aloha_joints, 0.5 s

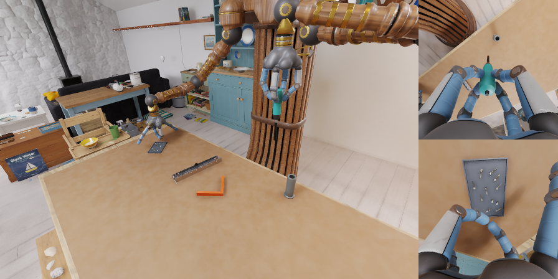R joints 88 45 -92 94 41 -92 106, 548 -551 55, -1 -5 -100, -16 -98 5, 4, tips 0 -12 163, 146 0 157, 0 12 163, -146 0 158. L joints 72 89 -76 140 100 -100 -10, 445 287 478, 0 0 -100, -19 98 0, 29, tips 0 22 178, 24 -1 178, 0 -27 178, -25 0 178. Torso joints 463. Base. Camera 1161 658 737, -59 -65 -49, -71 70 -7
[1.249, 1.550, -1.319, 2.448, 1.749, -1.748, -0.168, 0.15, 0.000, 0.022, 0.178, 0.024, -0.001, 0.178, 0.000, -0.027, 0.178, -0.025, 0.000, 0.178, 1.532, 0.777, -1.610, 1.634, 0.722, -1.601, 1.846, 0.02, 0.000, -0.012, 0.163, 0.146, 0.000, 0.157, 0.000, 0.012, 0.163, -0.146, 0.000, 0.158, 0.463, 0.000, 0.000, 0.000]

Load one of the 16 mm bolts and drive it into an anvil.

[0.951, 1.663, -1.289, 2.337, 1.832, -1.705, 0.036, 0.07, 0.001, -0.008, 0.158, -0.015, 0.000, 0.150, -0.001, 0.019, 0.144, 0.017, -0.004, 0.147, 1.536, 0.786, -1.607, 1.651, 0.730, -1.614, 1.852, 0.02, 0.000, -0.011, 0.163, 0.146, 0.000, 0.158, 0.000, 0.012, 0.163, -0.146, 0.000, 0.158, 0.455, 0.000, 0.000, 0.000]
